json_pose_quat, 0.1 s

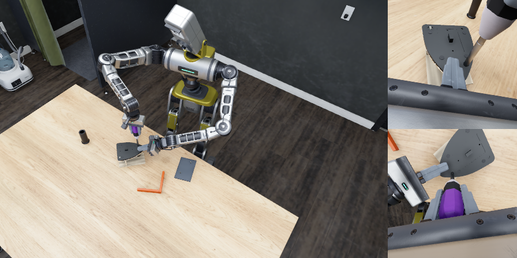R 455 -164 963, 0 1 -100, 18 -98 -1, 32. L 478 -138 850, 23 -85 -48, -97 -26 -1, 0. Base. Camera 1326 433 2222, -62 -19 -76, -35 94 5
{"right": {"position": [0.455, -0.164, 0.963], "rotation": [0.005, -0.996, -0.089, -0.002], "gripper": 0.032}, "left": {"position": [0.478, -0.138, 0.850], "rotation": [0.307, 0.682, -0.525, 0.407], "gripper": 0.000}, "base": [0.000, 0.000, 0.000]}

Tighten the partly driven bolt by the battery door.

{"right": {"position": [0.455, -0.164, 0.973], "rotation": [0.005, -0.996, -0.088, 0.000], "gripper": 0.000}, "left": {"position": [0.477, -0.136, 0.845], "rotation": [0.305, 0.684, -0.526, 0.403], "gripper": 0.002}}
